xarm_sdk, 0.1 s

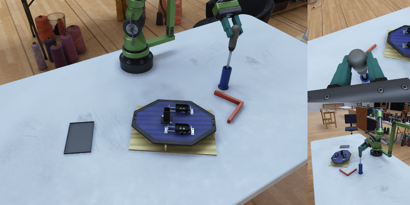R 359 258 271, 81 -15 -57, -19 -98 -1, 34. Camera 1015 -469 768, -64 36 -68, 49 87 -1
arm.set_servo_cartesian([359.5, 258.2, 271.3, -179.3, -55.0, -11.4])
arm.set_gripper_position(307)

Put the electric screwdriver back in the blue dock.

arm.set_servo_cartesian([360.6, 257.9, 240.8, -179.3, -55.0, -11.4])
arm.set_gripper_position(0)
